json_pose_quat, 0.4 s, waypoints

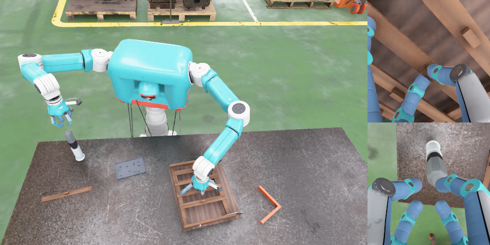R 443 -293 271, 0 0 -100, 92 -39 0, 26, tips 0 -20 123, 20 0 123, 0 20 123, -20 0 123. L 547 349 51, -4 1 -100, 92 39 -3, 0, tips 0 5 122, 75 0 122, 0 -5 122, -85 0 118. Base. Camera 1057 310 1105, -65 -7 -76, -16 99 4
{"right": {"position": [0.443, -0.293, 0.271], "rotation": [0.002, 0.833, 0.553, 0.001], "gripper": 0.026, "thumb": [0.000, -0.020, 0.123], "index": [0.020, 0.000, 0.123], "middle": [0.000, 0.020, 0.123], "ring": [-0.020, 0.000, 0.123]}, "left": {"position": [0.547, 0.349, 0.051], "rotation": [0.019, -0.551, -0.834, 0.004], "gripper": 0.000, "thumb": [0.000, 0.005, 0.122], "index": [0.075, 0.000, 0.122], "middle": [0.000, -0.005, 0.122], "ring": [-0.085, 0.000, 0.118]}, "base": [0.000, 0.000, 0.000]}

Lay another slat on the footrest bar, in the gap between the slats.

{"right": {"rotation": [0.002, 0.831, 0.557, 0.001], "gripper": 0.027}, "left": {"position": [0.546, 0.351, 0.049], "thumb": [0.000, -0.005, 0.116], "index": [0.075, 0.000, 0.121], "middle": [0.000, 0.012, 0.109], "ring": [-0.084, 0.000, 0.118]}, "base": [0.000, 0.000, 0.001]}
